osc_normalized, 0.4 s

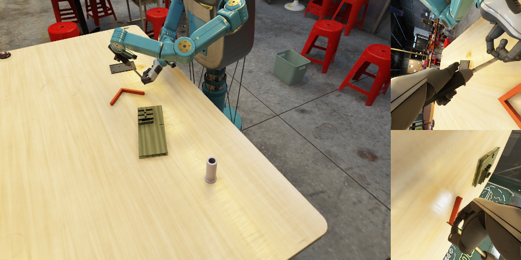R 501 18 48, 63 -63 -46, 59 77 -25, 0, tips 18 38 106, 20 49 106, 7 45 63. L 607 -17 149, 43 -22 -88, 52 85 4, 0, tips 66 -96 78, 21 -34 77, 5 -32 68. Base. Camera 839 1181 833, -36 -61 -71, -87 50 1

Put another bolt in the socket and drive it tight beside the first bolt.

[-0.001, 0.001, 0.004, 0.000, 0.000, 0.000, 1.00, 0.008, 0.007, -0.003, -0.004, 0.004, 0.009, 0.000, 0.000, 0.006, -0.032, 0.043, 0.038, -0.015, -0.098, 0.090, 1.00, 0.000, 0.000, 0.000, 0.000, 0.000, 0.000, 0.000, 0.000, 0.000, 0.000, 0.000, 0.000]
